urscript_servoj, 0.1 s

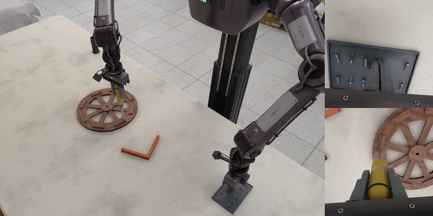R joints 83 40 -110 92 -66 -6 132, 466 -203 952, -2 0 -100, 17 -99 0, 30. L joints 61 52 -119 75 -36 -5 31, 388 372 775, 0 0 -100, -99 -10 0, 2. Torso joints 896. Base. Camera 950 569 1739, -50 -51 -70, -71 70 -1
servoj([1.4420, 0.7061, -1.9277, 1.6097, -1.1463, -0.1058, 2.2961]) # right
rq_move(186) # right
servoj([1.0630, 0.9115, -2.0712, 1.3135, -0.6207, -0.0940, 0.5380]) # left
rq_move(251) # left
set_torso([0.896])
set_base([0.000, 0.000, 0.0000])

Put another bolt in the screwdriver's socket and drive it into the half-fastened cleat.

servoj([1.4301, 0.7047, -1.9313, 1.6031, -1.1309, -0.1159, 2.2901]) # right
rq_move(255) # right
servoj([1.0602, 0.9066, -2.0720, 1.3068, -0.6212, -0.0906, 0.5378]) # left
rq_move(255) # left
set_base([0.000, 0.000, 0.0005])
